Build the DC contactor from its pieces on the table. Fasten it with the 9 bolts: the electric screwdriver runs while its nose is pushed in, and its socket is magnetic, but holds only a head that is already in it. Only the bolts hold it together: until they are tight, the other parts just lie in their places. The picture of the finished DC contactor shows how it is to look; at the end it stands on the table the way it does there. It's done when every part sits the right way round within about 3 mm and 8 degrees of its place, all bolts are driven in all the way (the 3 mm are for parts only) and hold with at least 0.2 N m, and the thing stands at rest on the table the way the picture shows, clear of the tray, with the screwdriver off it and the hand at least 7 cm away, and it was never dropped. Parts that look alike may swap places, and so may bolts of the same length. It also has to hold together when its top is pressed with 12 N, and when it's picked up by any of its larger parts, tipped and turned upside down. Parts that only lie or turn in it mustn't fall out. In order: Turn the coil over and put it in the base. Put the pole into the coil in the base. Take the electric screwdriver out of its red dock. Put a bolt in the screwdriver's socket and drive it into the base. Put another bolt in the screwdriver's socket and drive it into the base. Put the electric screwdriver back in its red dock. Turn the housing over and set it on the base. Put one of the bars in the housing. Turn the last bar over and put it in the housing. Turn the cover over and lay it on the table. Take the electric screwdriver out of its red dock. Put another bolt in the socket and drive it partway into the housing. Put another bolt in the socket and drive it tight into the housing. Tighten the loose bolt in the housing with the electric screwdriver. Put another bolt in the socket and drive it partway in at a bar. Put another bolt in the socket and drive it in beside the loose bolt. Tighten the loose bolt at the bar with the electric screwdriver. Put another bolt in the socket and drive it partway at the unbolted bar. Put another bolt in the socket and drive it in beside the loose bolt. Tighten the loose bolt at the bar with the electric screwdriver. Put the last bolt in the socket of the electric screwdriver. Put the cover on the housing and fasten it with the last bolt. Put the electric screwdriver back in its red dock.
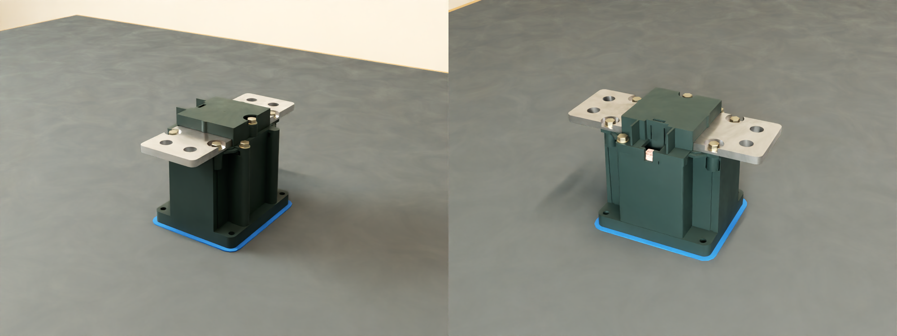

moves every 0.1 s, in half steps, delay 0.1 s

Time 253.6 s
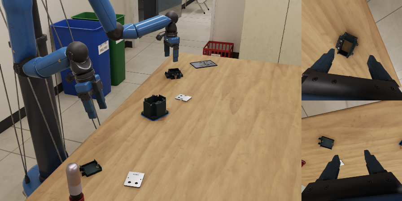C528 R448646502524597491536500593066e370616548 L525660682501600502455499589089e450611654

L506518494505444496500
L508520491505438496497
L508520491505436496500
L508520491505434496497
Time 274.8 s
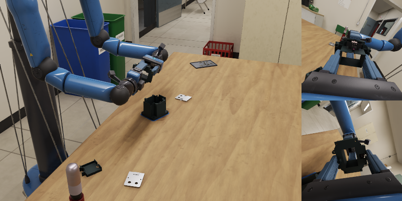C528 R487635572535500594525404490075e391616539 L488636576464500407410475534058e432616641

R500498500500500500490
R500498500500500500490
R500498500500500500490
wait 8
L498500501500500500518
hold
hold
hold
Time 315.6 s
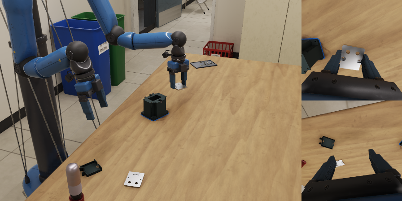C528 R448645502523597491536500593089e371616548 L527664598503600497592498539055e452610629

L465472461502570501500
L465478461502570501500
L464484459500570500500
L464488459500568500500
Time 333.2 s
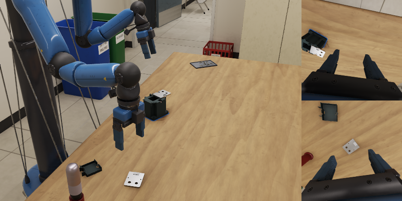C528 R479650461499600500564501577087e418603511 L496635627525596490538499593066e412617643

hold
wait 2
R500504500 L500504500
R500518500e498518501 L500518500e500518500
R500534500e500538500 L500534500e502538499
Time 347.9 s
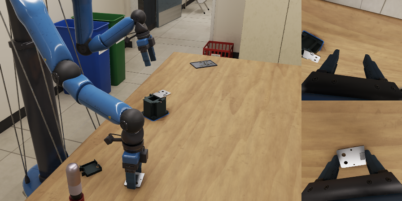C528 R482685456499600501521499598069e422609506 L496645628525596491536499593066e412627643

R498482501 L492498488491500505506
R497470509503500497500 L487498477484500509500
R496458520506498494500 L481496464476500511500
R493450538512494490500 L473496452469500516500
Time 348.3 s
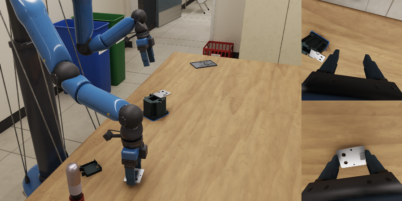C528 R481681457501600502521498598069e421610507 L494645624521596482536510593070e413627643

R488446556519492486500 L467496441463498522500
R484450576527490479500 L464496438458496527500
R483456593534486475500 L462494436457494532500
R480460605537486472500 L462492436458494534500
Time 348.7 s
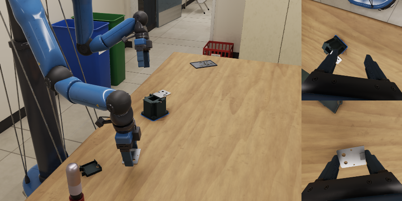C528 R478668474516596522511476597069e409618515 L486644609502588452527546585072e413627643

R480462605537486472500 L464490436461494535500
R477464603539484471500 L465490435462492539500
R477466601539484471500 L470490438464492540500
R477464601539484469500 L471488440464492540500
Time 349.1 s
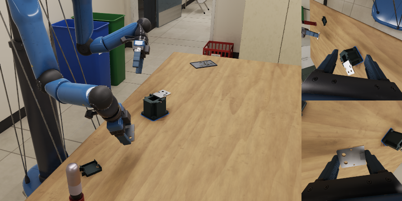C528 R473660497532581550492450586069e398623524 L478642595482568429505573569072e413627643

R475462602539484469500 L469488440465492542500
R472458601539486469500 L468488443468492545500
R472456601539486471500 L468488445468492547500
R473454602539484471500 L470488444471492549500
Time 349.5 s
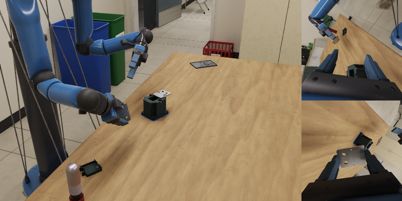C528 R468653516540558570473434570069e391626531 L472640583470544415479583551072e412627643

R471454603539484469500 L470488444471492549500
R470454601539486469500 L473490446474492546500
R471456597539486469500 L474490449479494542500
R474462587535486472500 L477492453483496532500
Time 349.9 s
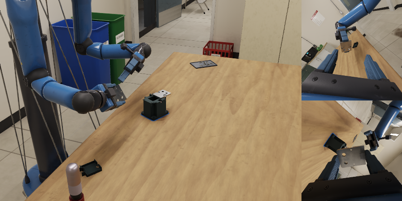C528 R461642541540522589447427543069e379627543 L465637570464511407444577531072e410626645

R478468572529488479500 L478496455488496522500
R483476553523492485500 L481500458492498515500
R488484535515496489500 L485500465
R495492518509498495500 L490500474
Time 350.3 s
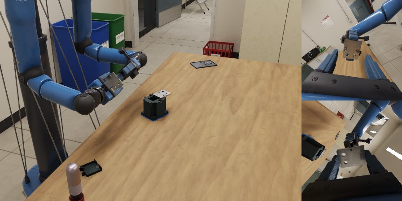C528 R457636554536502593435429526069e373626548 L461637561464500407435571525072e409626647

R500496506 L495500483
L497500490
hold
hold
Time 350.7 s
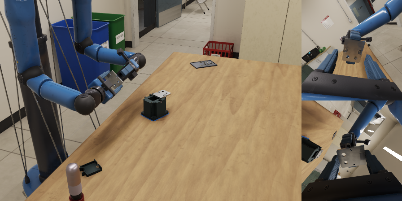C528 R457636554535501594434429525069e373626548 L460637558465501406435572525072e410626647

hold
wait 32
L496498495
L493498492501500502500
L490498486
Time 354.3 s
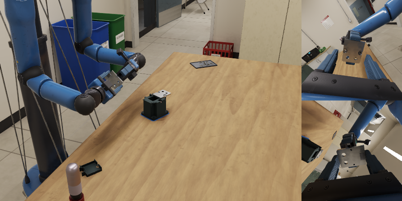C528 R457636554535501594434429525069e373626548 L459637557465501407434571525072e410626647

L488500483499500502500
L491500486
L496500489
hold
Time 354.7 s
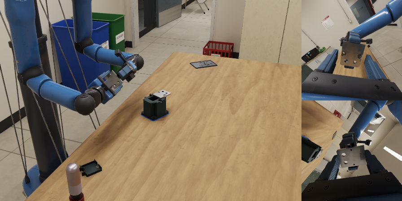C528 R457636554535501594434429525069e373626548 L458637554465500407434571525072e410626648

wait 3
L500498500500500500460
L500498500500500500460
L500500500500500500460
hold
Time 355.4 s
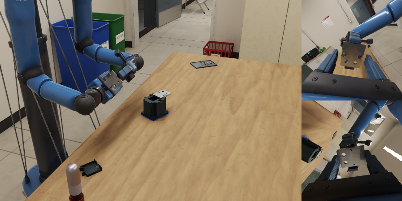C528 R457636554535501594434429525069e373626548 L458637554465500407434570525072e410626648

hold
L498498501500500500460
L498498501500500500490
L500500500500502500490
R500500500 L500500500500502500490
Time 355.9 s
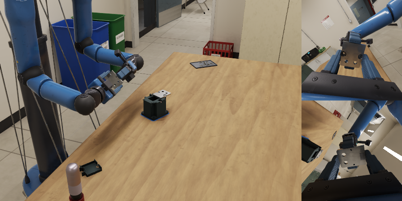C528 R457636554535500594434429525069e373626548 L458637554465500406434570525055e410626648

hold
hold
R498500501499498498500
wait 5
R500498500500498500518
hold
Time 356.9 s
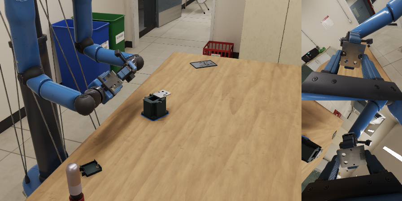C528 R457636554535500594434429525069e373626548 L458637554464500407434571525055e410626648

hold
R498500501
hold
hold
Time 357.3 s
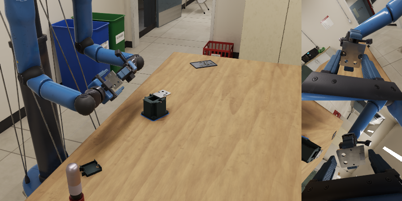C528 R457636554535500594434429525087e373626548 L458637554464500407434570526055e410626648

hold
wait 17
R498498494 L501498504
R496498487 L504500511499500498500
R492500475498502501500 L507500517500502492500
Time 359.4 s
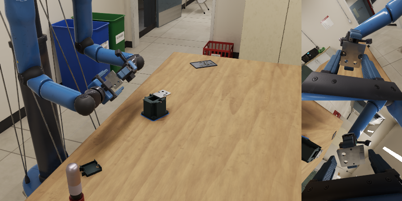C528 R457636553535500594434429525087e374627547 L458637555464500407434571526055e410626647

R487504464493504504500 L512500517501504483500
R487508456488508510500 L514502517502508472500
R489514451483512514500 L515506516503512461500
R491518450476516518500 L517508509504516453500
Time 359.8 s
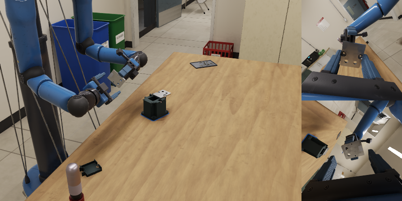C528 R454637545539508592439428533087e375627548 L460637559460507409448580529055e412627646

R496520453471520521500 L518510503504518446500
R497522455468522525500 L516510499503520443500
R495522456466524527500 L516508499503524443500
R495522458466524525500 L517508501502526445500
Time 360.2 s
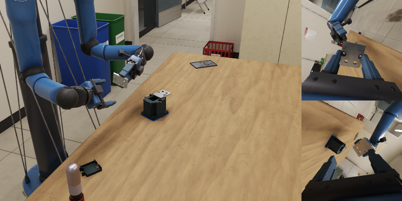C528 R453642533550540577462430560087e374626550 L465640559454531417496593536055e420627642

R495522458466522525500 L517508501502526445500
R495522456466522525500 L517508501502528445500
R494522454466524525500 L517508501502530445500
R492520454466524527500 L519508500503530447500
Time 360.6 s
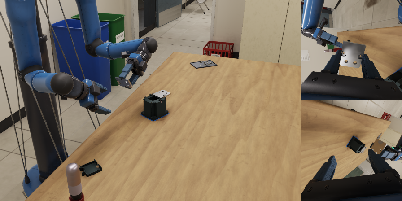C528 R452647524551564557484441579087e373626552 L469642559454549426538586534055e425627639

R492518452466524527500 L521508500503532449500
R492518452468522525500 L521508502503534449500
R489520451468522525500 L521508500503536449500
R487518452466524525500 L521508500504538451500
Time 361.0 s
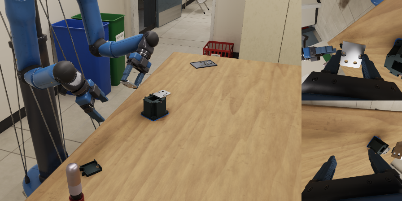C528 R450651514544585530510463592087e371626552 L473644559461568438576562521055e430626636

R490514453466524525500 L523506499506538452500
R491512457469520522500 L523506501507538454500
R493510462474516518500 L525506501507540454500
R494508473481512514500 L523506501509542455500
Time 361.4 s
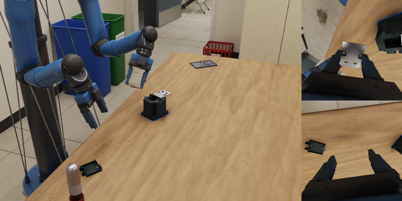C528 R448655504530595501530489595087e371626550 L478646559473583452596529497055e434625632

R495506483488508510500 L525504501512542457500
R495504491494506506500 L525504501512542459500
L525506501514544458500
L526504503515544460500
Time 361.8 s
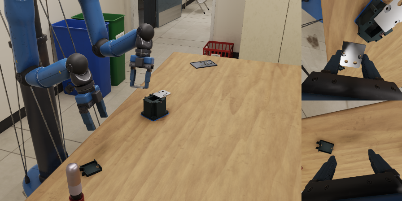C528 R447656500523597492536499593087e371626548 L484647559489594466594499466055e436624628

L526502503516542464500
L525504501517538466500
L521502500515532473500
L515500500511524480500
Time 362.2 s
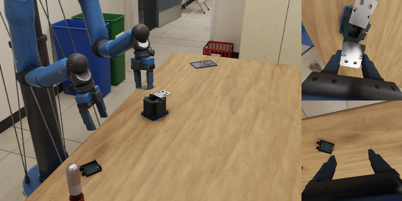C528 R447656500523597492536499593087e371626548 L490648559509598480574480435055e436624624

L511498501508516485500
L506498500506508492500
hold
hold
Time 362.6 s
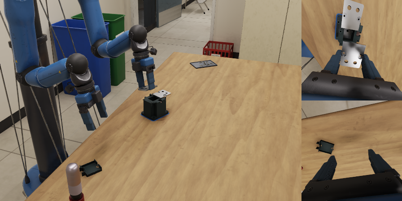C528 R447656500523597492536499593087e371626548 L492648559514598483567478429055e436624624

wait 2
R500496500
R500486500e500488500 L500486500e498488501
R500472500e500470500 L500470500e498472501
R500460500e498458501 L500458500e498460501
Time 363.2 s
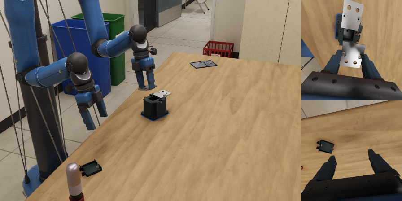C528 R447653500523597492536499593087e371623548 L492646559514598483567478429055e436620623

R500460500e498458501 L499458502e499458502
R500468500e498466501 L499466502e499466502
R498484501 L500484500
hold
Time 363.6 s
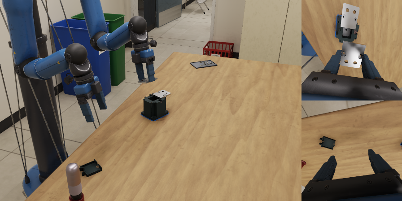C528 R447646500524597492536499593087e371617548 L492639559514598483567478429055e436614624

hold
L500496500
R500498500
hold
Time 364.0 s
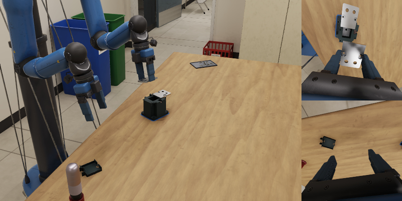C528 R447646500523597492536499593087e371616548 L492639559514598483567478429055e436614624

L498500501
L498510501502502501500
L499524502506502505500
L499542502509500508500
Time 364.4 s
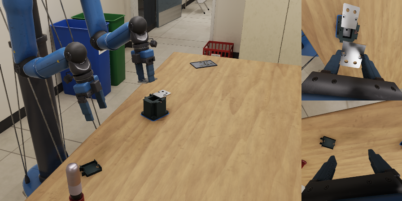C528 R447646500523597492536499593087e371616548 L492640559513598485567480428055e436614624

L499556502514500510500
L497562503514500512500
L495558504514500512500
L495542504511500507500
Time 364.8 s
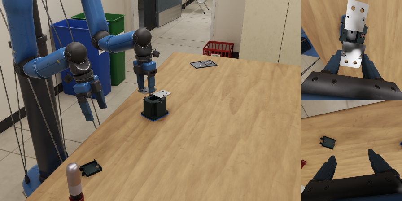C528 R447646500523597492536499593087e371616548 L491653560504600495568493427055e437613622

L496524501506500505500
L499510502
hold
L498498501
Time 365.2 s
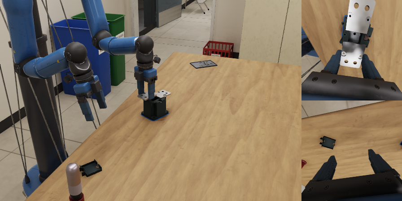C528 R447646500523597492536499593087e371616548 L491658560501600498568498427055e439612620

hold
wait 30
L500500500
L502508499
L502514499502500501500
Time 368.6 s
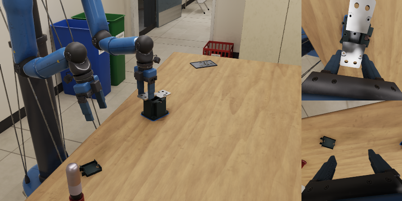C528 R447646500523597492536499593087e371616548 L491659560501600498568498427055e439612620

L502518501
L502520501
L500514500
L500508500
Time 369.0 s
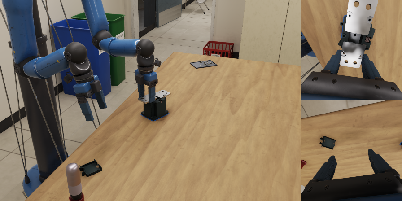C528 R447646500523597492536499593087e371616548 L491663560500600500568500427055e439612620

hold
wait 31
L500498500500500500514
L500498500500500500511
hold
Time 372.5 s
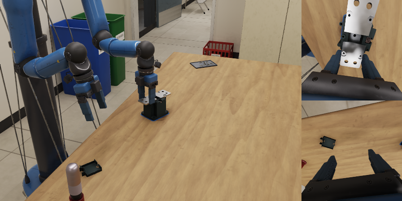C528 R447646500523597492536499593087e371616548 L491664560500600500568499427055e439612620

hold
hold
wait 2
L498496501
L498490501
